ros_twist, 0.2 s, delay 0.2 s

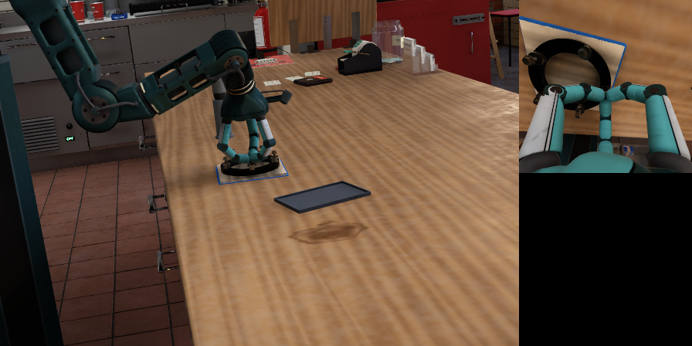R 404 205 793, 2 -2 -100, 16 -99 3, 4, tips 0 -10 135, 9 5 135, -9 5 136. Base. Camera 995 -1219 1194, -36 89 -27, 93 35 -11

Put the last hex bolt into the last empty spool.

twist: {linear: {x: 0.000, y: 0.000, z: 0.000}, angular: {x: 0.00, y: 0.00, z: 0.00}}
gripper: {position: 0.010}
thumb: {thumb_x: 0.000, thumb_y: -0.014, thumb_z: 0.001}
index: {index_x: 0.010, index_y: 0.005, index_z: 0.000}
middle: {middle_x: -0.006, middle_y: 0.005, middle_z: 0.000}
cmd_vel: {linear: {x: 0.000, y: 0.000}, angular: {z: 0.00}}
